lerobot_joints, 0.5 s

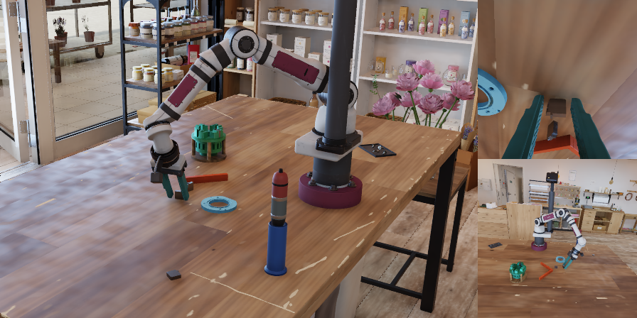R joints -50 57 82 -45 71 124, 326 250 18, 9 -46 -89, 98 21 0, 34. Camera -580 1514 665, 47 -82 -33, -86 -51 3
{"j1.pos": -50.0, "j2.pos": 57.3, "j3.pos": 82.4, "j4.pos": -44.7, "j5.pos": 71.3, "j6.pos": 124.3, "grip.pos": 42}

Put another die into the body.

{"j1.pos": -44.0, "j2.pos": 50.1, "j3.pos": 93.8, "j4.pos": -31.1, "j5.pos": 52.9, "j6.pos": 119.1, "grip.pos": 42}
